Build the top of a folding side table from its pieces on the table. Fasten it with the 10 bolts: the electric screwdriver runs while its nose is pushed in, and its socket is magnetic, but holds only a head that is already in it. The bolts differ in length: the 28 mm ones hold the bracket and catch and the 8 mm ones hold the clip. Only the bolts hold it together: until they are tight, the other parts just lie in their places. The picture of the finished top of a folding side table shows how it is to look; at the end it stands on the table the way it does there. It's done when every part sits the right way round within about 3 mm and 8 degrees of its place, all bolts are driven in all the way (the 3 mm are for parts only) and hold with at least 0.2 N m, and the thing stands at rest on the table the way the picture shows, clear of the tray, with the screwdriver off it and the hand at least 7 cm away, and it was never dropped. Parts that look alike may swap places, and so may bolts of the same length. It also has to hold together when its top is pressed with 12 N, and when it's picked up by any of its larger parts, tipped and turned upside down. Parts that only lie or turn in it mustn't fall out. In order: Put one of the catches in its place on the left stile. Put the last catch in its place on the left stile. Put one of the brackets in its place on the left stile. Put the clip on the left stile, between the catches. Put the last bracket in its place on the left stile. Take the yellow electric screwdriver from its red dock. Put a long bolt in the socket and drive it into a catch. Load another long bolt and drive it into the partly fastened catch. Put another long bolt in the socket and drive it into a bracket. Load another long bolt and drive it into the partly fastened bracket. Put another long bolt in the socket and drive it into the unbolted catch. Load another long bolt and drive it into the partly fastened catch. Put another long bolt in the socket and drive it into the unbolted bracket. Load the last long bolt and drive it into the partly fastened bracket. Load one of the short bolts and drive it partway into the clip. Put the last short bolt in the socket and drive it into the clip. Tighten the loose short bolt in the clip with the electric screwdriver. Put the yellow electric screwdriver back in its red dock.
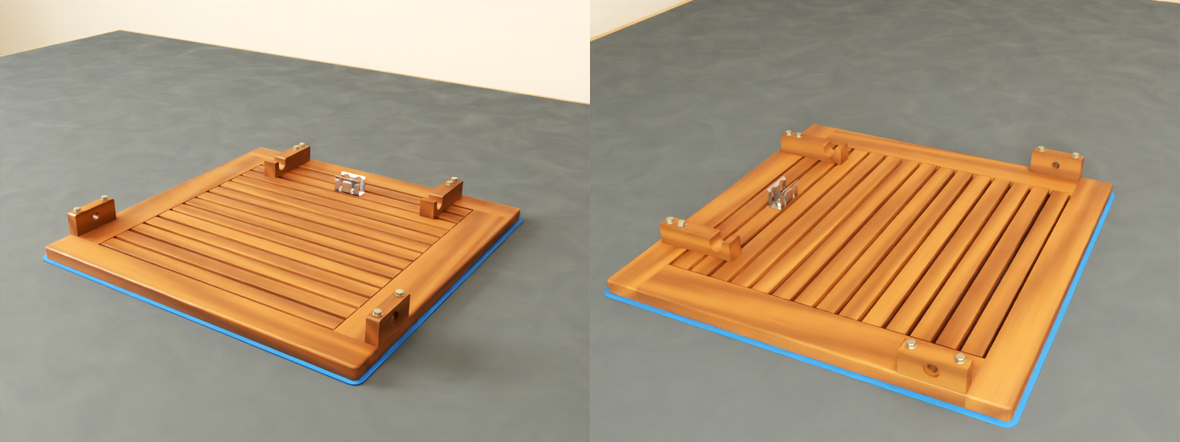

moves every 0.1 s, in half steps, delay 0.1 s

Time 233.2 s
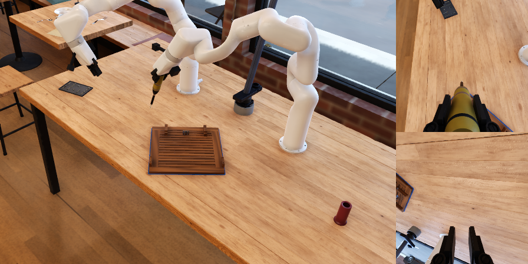C537 R390738672546589500437533571020e459655705 L469713624462586534573505568033e597645606

R464516537529564513500 L520514495487502482500
R464516534526564512500 L518510498488502484500
R466516533525564513500 L517508497489500486500
R464518537523566514500 L515510498492500486500
R463520535522566512500 L513514502493500488500
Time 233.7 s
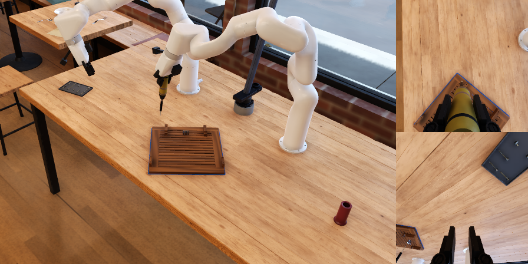C537 R381742682535594499487506599020e459655705 L474716623475594525573502568033e595646606

R462518530521566511500 L511516498492500491500
R462518530519566512500 L509518499493500493500
R464520534517566513500 L507520500497500495500
R464520534516568511500 L504522500498500497500
R465524531515568509500 L503520501499500498500
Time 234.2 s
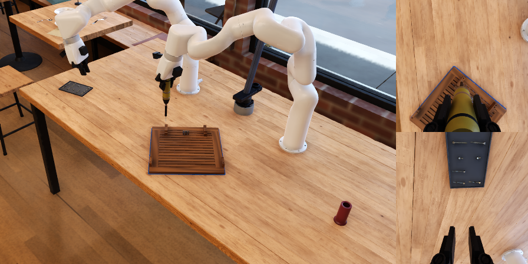C537 R372747690524597497545491589020e458655704 L476721623482596520574500568033e593647607

R464522529514566510500 L500518500
R466520533512568512500 L500516500
R465522535509570511500 L500512500
R463522535509568511500 L503508501
R463524532506568510500 L503506501
